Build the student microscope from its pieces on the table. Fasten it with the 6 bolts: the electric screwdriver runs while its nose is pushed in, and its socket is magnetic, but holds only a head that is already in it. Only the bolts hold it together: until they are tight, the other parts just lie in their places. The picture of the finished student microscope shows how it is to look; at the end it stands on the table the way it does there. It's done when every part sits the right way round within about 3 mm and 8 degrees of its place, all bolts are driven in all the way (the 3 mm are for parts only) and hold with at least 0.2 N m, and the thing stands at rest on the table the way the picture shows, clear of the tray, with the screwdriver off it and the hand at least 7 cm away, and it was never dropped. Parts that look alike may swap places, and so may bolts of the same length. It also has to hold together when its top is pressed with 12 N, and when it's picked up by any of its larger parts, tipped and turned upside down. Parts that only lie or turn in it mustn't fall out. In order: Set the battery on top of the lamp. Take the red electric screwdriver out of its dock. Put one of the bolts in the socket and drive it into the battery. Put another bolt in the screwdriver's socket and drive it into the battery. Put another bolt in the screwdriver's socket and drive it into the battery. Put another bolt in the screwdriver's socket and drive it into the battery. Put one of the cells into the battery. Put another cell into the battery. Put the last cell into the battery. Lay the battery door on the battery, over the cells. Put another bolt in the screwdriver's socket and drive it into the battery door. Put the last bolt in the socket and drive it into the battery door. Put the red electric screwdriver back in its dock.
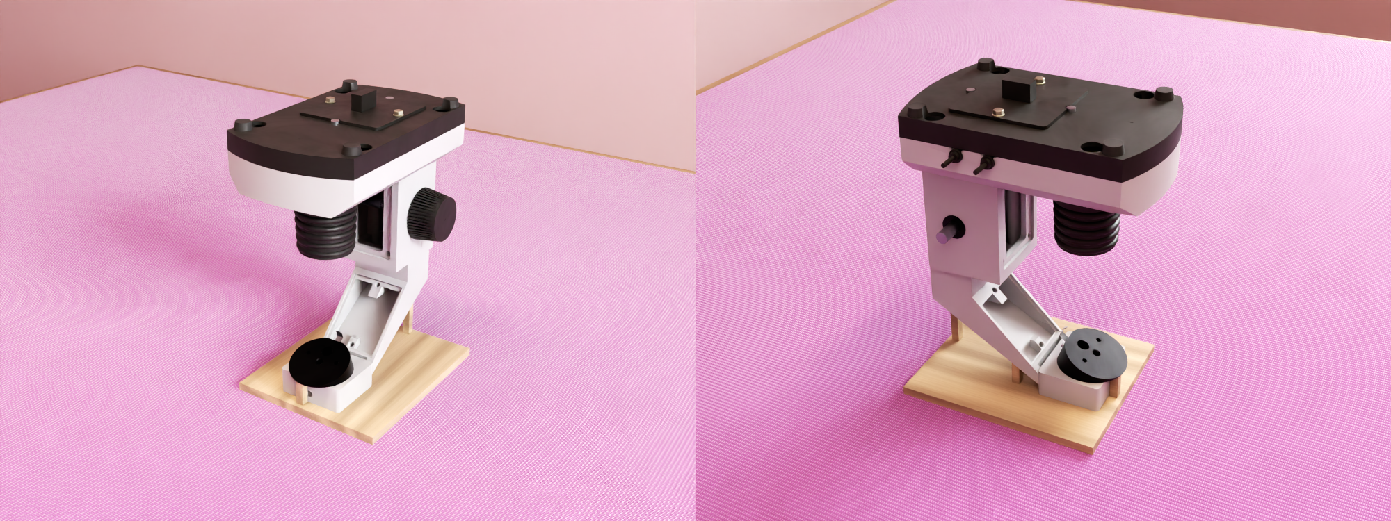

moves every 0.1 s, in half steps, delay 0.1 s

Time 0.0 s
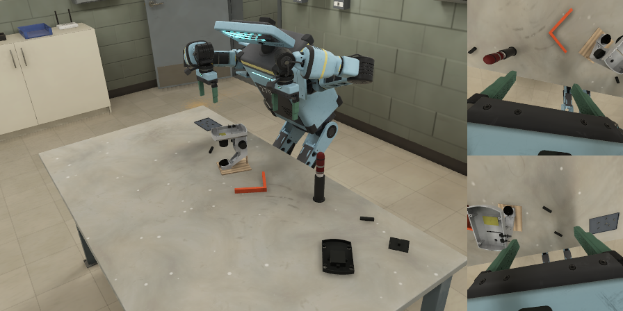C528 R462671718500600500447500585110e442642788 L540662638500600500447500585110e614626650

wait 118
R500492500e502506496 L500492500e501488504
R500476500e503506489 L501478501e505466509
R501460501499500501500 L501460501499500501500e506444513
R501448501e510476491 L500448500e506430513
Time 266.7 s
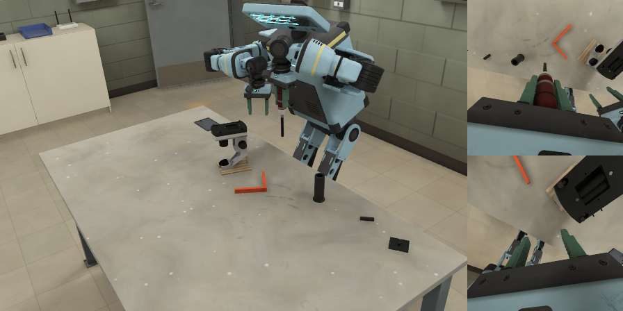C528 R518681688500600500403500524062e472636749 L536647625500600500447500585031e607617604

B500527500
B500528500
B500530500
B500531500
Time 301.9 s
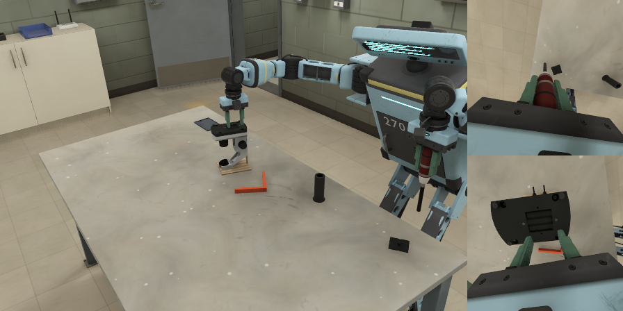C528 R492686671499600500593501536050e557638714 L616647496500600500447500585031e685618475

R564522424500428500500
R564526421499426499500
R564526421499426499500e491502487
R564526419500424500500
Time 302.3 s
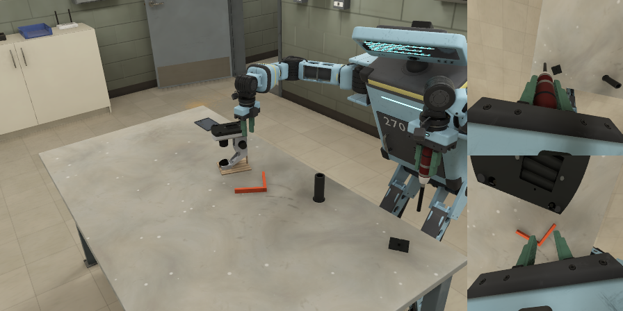C528 R506690656499600500563500578035e557640713 L616647496500600500447500585031e685618475

R564524419500424500500
R565528420500426497500
R565524420499426499500e474506462
R567524419500426500500
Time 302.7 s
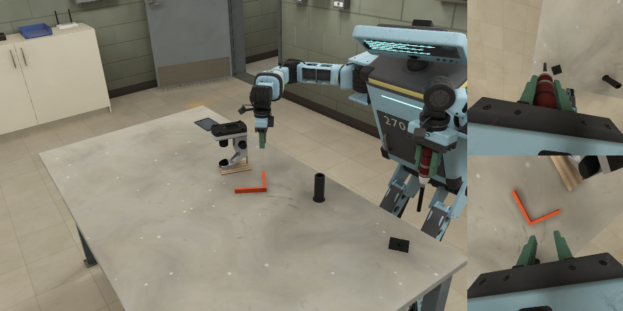C528 R519696638499600500512500599035e553641708 L616647496500600500447500585031e685618475

R565522420500426500500
R564520419499426499500
R565526420499426499500
R565526420500424500500e474510429
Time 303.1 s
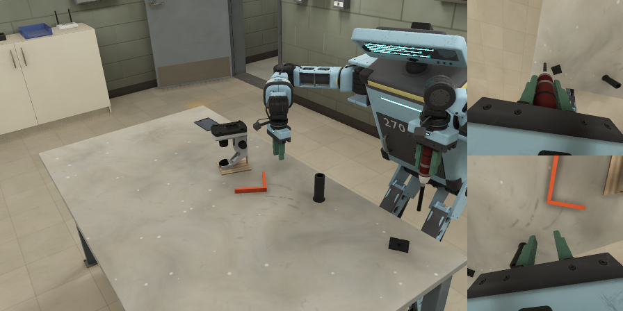C528 R534701621499600500457500590035e547643697 L616647496500600500447500585031e685619475

R565526420500424500500
R565524420500426500500
R567528422500426500500
R564524421500426500500e488512412
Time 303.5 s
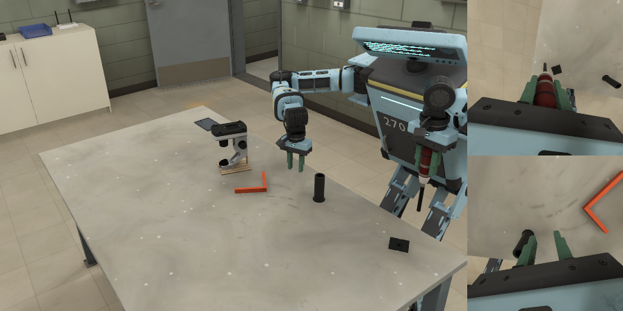C528 R548706604500600500415500553035e542646681 L616647496500600500447500585031e685618475

R564524421499426499500
R565522420499426499500
R565524420500426500500
R565522420500426500500e511508401
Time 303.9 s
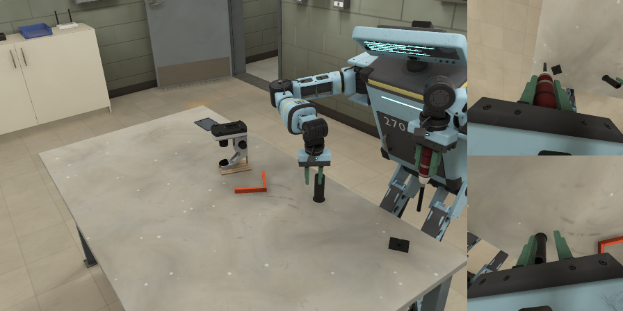C528 R562712587500600499400500500035e540650661 L616647496500600500447500585031e685618475

R564524421500426500500
R564524421497424500500
R565526423499424499500
R564524424500428500500
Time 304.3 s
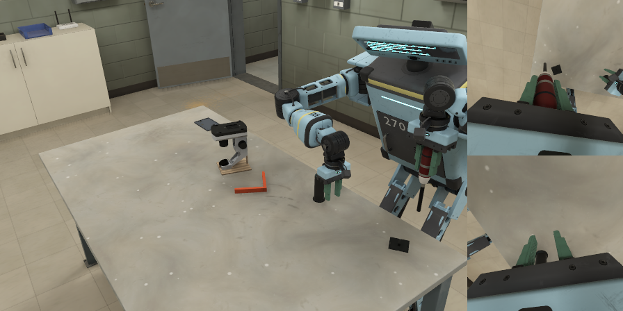C528 R576717569501600500415500447035e544652639 L616647496500600500447500585031e685618475

R561522427499432501500e539506414
R547516442497446500500
R532510461500462500500
R517506480500478500500
